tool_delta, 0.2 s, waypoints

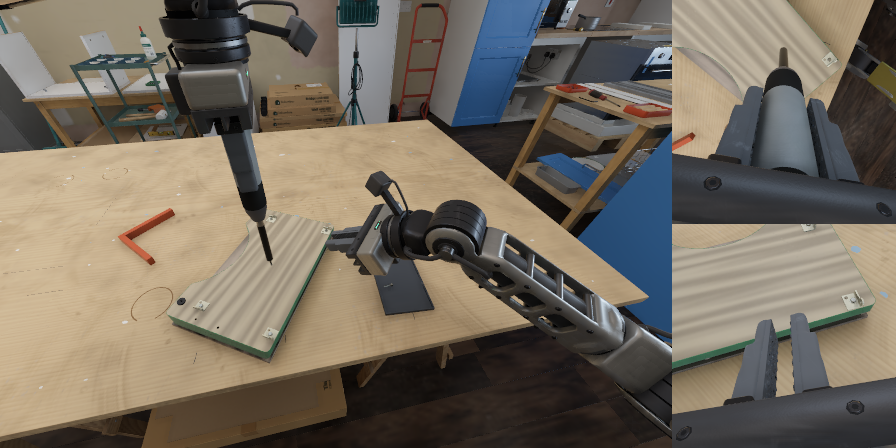R 0 333 326, -70 55 46, 47 -14 87, 12. L -109 166 280, 1 100 0, 23 0 -97, 32. Base. Head 4 42. Camera 456, 0 67 74, 100 0 0

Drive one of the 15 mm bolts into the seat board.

R504505494506470489501 L454519511500499464468 B500500500 E499500
